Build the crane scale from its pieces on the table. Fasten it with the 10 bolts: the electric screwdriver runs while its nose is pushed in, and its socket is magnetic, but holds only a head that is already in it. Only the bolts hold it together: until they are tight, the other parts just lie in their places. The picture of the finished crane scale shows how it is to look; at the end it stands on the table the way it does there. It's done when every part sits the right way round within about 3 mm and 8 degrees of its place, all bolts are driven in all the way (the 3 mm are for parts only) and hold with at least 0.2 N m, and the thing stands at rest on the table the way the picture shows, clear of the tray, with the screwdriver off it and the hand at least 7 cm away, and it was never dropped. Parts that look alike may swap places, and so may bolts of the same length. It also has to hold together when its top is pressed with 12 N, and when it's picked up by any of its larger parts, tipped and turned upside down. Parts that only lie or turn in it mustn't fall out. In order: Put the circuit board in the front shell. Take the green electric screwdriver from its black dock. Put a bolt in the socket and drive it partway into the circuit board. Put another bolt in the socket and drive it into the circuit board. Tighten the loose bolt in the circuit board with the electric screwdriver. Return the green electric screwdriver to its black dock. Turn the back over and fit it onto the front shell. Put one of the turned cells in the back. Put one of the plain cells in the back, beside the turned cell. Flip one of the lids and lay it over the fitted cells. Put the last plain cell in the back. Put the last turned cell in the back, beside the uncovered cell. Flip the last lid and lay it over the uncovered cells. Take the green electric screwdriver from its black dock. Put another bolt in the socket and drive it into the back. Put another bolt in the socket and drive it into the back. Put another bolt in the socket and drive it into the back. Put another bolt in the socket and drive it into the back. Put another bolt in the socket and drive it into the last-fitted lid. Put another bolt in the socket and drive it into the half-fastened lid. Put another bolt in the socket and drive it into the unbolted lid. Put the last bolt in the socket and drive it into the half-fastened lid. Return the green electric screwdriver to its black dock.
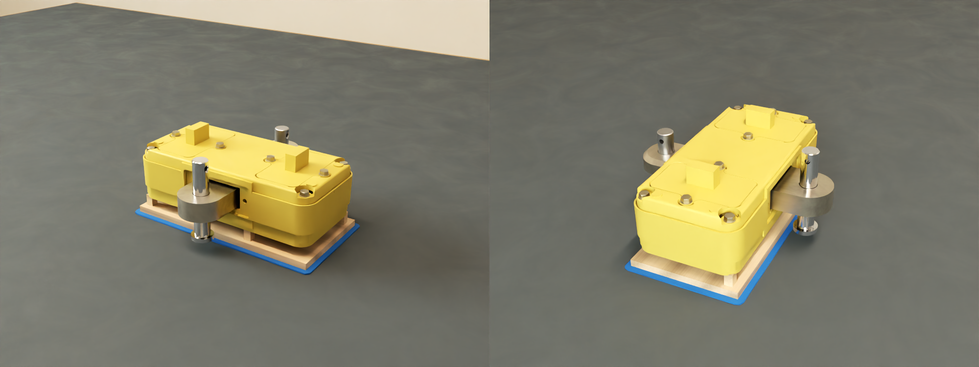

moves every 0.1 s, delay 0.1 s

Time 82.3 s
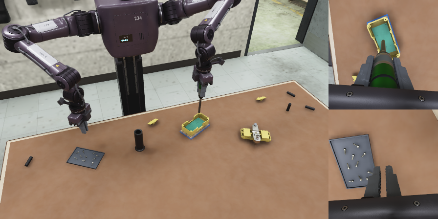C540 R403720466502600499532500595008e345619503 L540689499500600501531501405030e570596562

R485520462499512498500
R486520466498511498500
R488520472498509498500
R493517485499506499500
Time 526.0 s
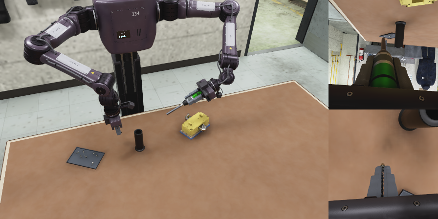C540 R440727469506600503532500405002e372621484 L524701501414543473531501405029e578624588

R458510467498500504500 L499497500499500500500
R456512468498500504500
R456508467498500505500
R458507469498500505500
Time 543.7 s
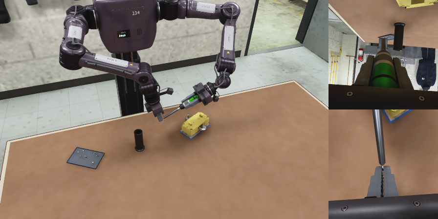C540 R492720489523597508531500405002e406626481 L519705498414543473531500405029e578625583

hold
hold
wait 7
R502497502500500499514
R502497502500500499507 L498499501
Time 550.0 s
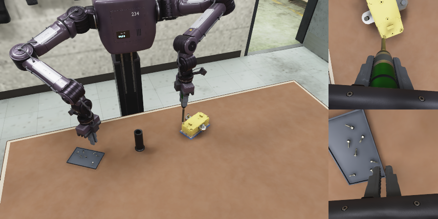C540 R413730459507600494550502587008e348637500 L519696490497600500530500405029e561599547

R475504492502536500500
R477507493501532500503
R485511495500521500503
R495513498500509500503
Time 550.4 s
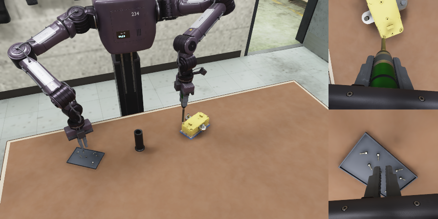C540 R402732455504600494588500548008e345638503 L519696490497600500530500405029e561598547

R500509501500502500503
R501503501500500500497
hold
hold
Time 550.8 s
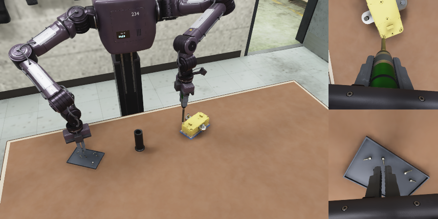C540 R400736454503600494591500541005e346639503 L519696490497600500530500405029e561598547

hold
hold
hold
hold
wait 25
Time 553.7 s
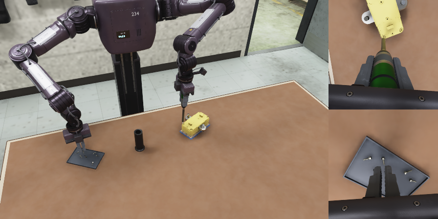C540 R400736454503600494591500541005e346639503 L519696490497600500530500405029e561598547

hold
hold
hold
hold
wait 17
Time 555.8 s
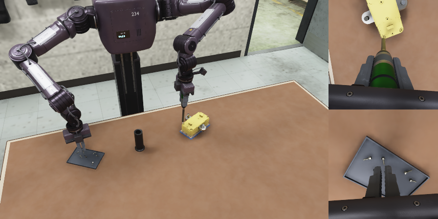C540 R400736454503600494591500541005e346639503 L519696490497600500530500405029e561598547

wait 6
L501500502
L501504502
L501506501
L501503501
hold
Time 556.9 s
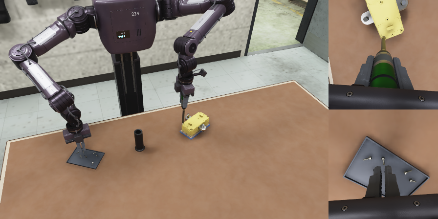C540 R400736454503600494591500541005e346639503 L519698490497600500530500405029e561599546

hold
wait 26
L501501501
L501502501
L500503501
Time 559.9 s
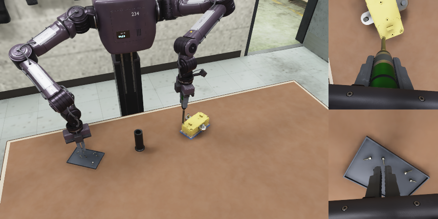C540 R400736454503600494591500541005e346639503 L519698490497600500530500405029e561600546

L500504501
L501504501
L501504501
L500505501
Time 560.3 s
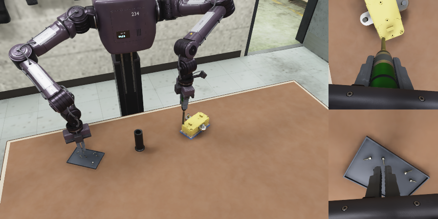C540 R400736454503600494591500541005e346639503 L519700490497600500530501405029e561601546

L500506501
L501506501
hold
hold
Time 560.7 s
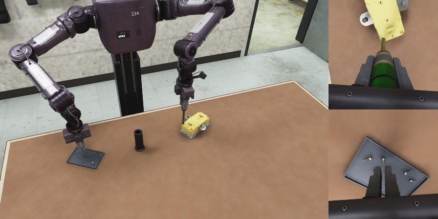C540 R400736454503600494591499541005e346640503 L519701490498600500530501405029e560601545

hold
L500505501
hold
hold
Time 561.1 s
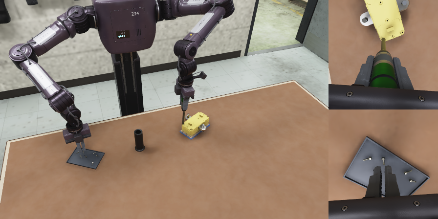C540 R400736454503600494591500541005e346640503 L519701490498600500530501405029e560601545

hold
hold
hold
hold
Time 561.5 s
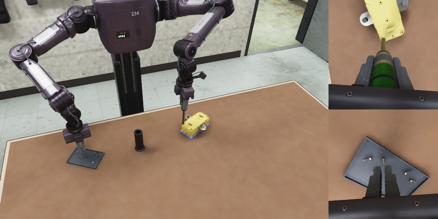C540 R400736454503600494591499541005e346640503 L519701490498600500530501405029e560601545

hold
hold
L501506502
hold
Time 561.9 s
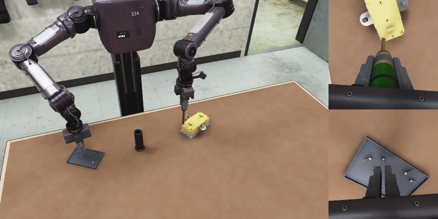C540 R400736454503600494591499541005e346640503 L519701490498600500530501405029e560601545

hold
hold
L500507501
hold
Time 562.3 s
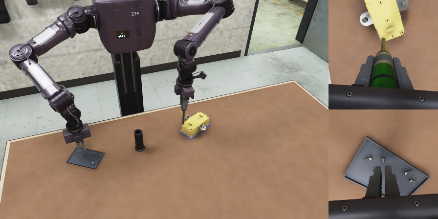C540 R400736454503600494591499541005e346640503 L519701490498600500530501405029e560601545

hold
R501499501
L501499501
hold
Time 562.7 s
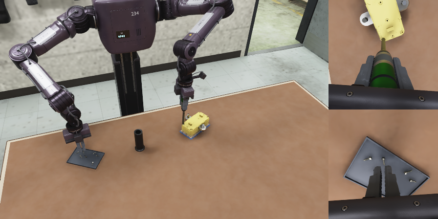C540 R400736454503600494591499541005e346640503 L519701490498600500530501405029e560601545

R500499500
hold
hold
hold
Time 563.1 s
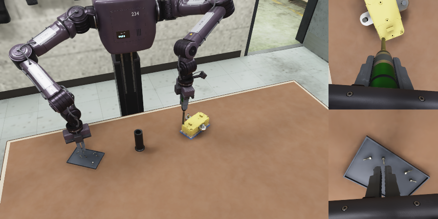C540 R400736454503600494591500541005e346640503 L519700490498600500530501405029e560601545

hold
L500503501
L501505502499499501500
L501507502
L501507501
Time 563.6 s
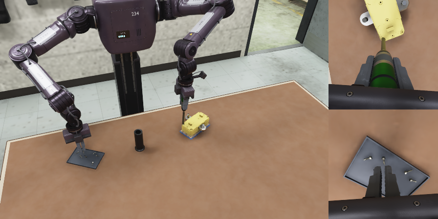C540 R400736454503600494591499541005e346639503 L519700490498600500531501405029e561601545

hold
L500507501
hold
L501507501
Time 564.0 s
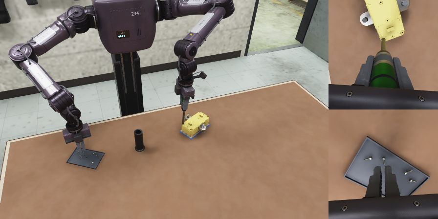C540 R400736454503600494591499541005e346640503 L519701490498600500531501405029e560602545

hold
hold
R501499501
hold
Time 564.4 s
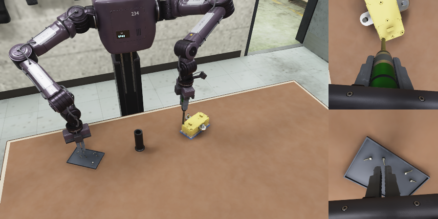C540 R400736454503600494591499541005e346640503 L519701490497600500531501405029e560602545

L501508501
hold
hold
hold
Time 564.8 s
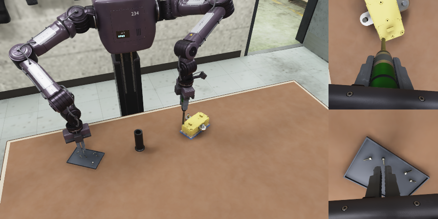C540 R400736454503600494591499541005e346640503 L519701490497600500531501405029e560602545

hold
hold
L500509501
hold
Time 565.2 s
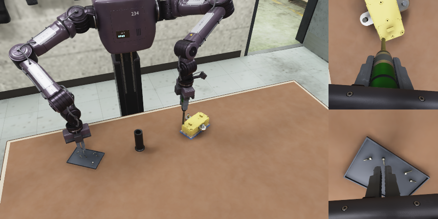C540 R400736454503600494591499541005e346640503 L519701490497600500531501405029e560602545

hold
hold
hold
hold
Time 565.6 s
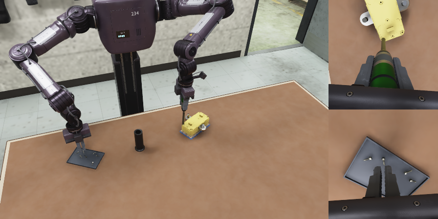C540 R400736454503600494591499541005e346640502 L519701490498600500531501405029e560602545

hold
L501509502
hold
hold
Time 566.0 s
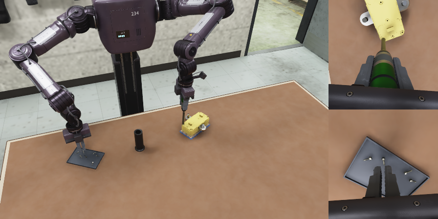C540 R400736454503600494591499541005e346640502 L519701490498600500531501405029e560602545

L501510501
hold
hold
L501499500500500500500
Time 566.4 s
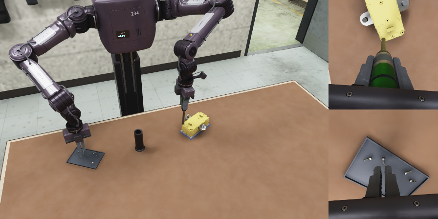C540 R400736454503600494591499541005e346640502 L519701490498600500531501405029e560602545

L501499501499500501500
hold
hold
hold
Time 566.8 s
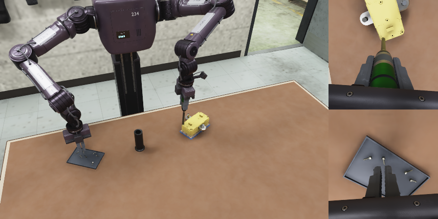C540 R401736454503600494591499541005e346640503 L519700490497600500531501405029e561602546

hold
hold
L501503501
L501504502499500500500
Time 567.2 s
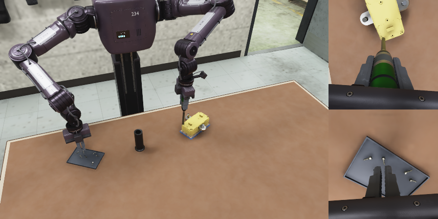C540 R400736454503600494591500541005e346639503 L519700490497600500531501405029e561601546

L501506502
L501508502498501500500
hold
L501506500499500500500
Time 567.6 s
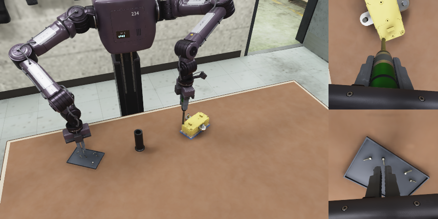C540 R400736454503600494591500541005e346639503 L519701490497600499531500405029e561602546

hold
L501506500
hold
L501507501
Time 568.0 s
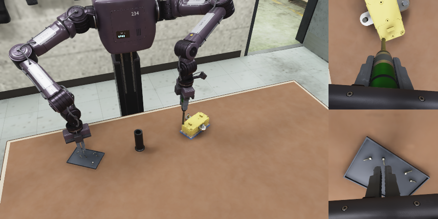C540 R400736454503600494591499541005e346640503 L519701490497600500531501405029e561602545

hold
hold
hold
hold
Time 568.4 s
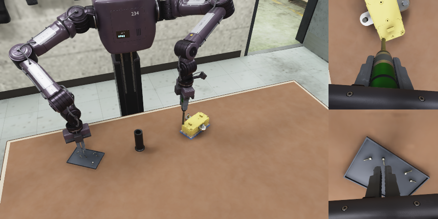C540 R400736454503600494591499541005e346640503 L519701490497600500531500405029e561602545

hold
hold
L501507500
hold
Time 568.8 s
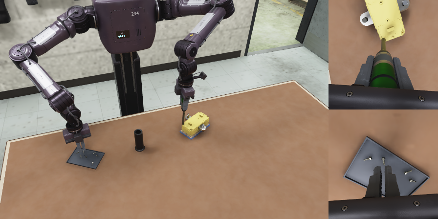C540 R400736454503600494591499541005e346640503 L519701490497600500531501405029e561602545

hold
hold
L501507501
hold
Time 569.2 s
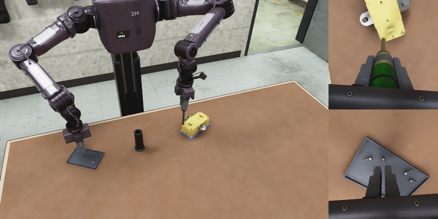C540 R400736454503600494591499541005e346640503 L519701490497600500531501405029e561602545

hold
hold
hold
hold
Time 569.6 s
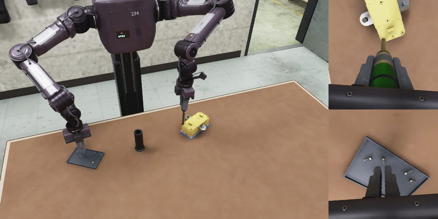C540 R400736454503600494591499541005e346640503 L519702490497600500531501405029e561602545

hold
hold
hold
L501507501
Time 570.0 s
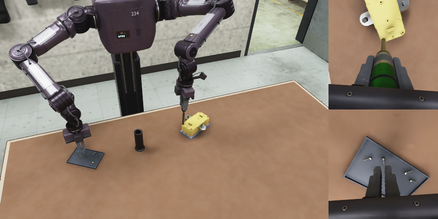C540 R400736454503600494591499541005e346640503 L519702490497600500531501405029e561602545

hold
hold
hold
hold
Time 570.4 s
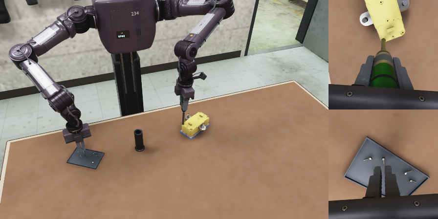C540 R400736454503600494591499541005e346640503 L519702490497600499531500405029e561602545

hold
hold
L501506500
hold
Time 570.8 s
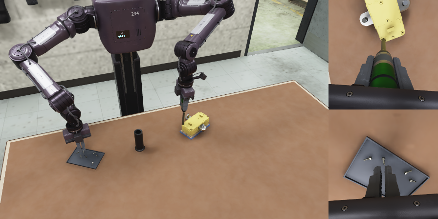C540 R400736454503600494591499541005e346640503 L519702490497600500531500405029e561603545

hold
L501506501
hold
L501506501
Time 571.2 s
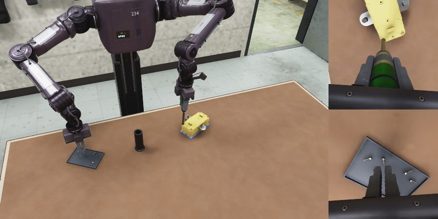C540 R400736454503600494591499541005e346640503 L519702490497600500531501405029e561603545

hold
L501506501
hold
L500507501
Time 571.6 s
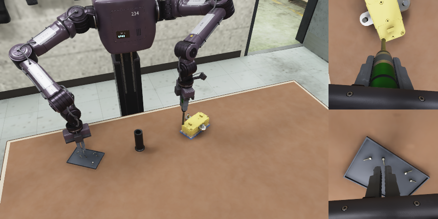C540 R400736454503600494591499541005e346640503 L519702490497600500532501405029e561603545

L501507501
hold
hold
hold
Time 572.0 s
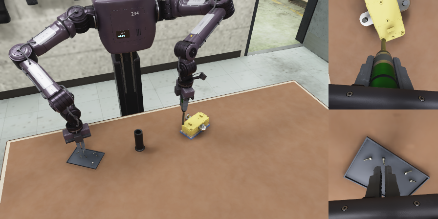C540 R400736454503600494591499541005e346640503 L519702490497600499531500405029e561603545

hold
hold
hold
hold
L501508501
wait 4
L501509500
hold
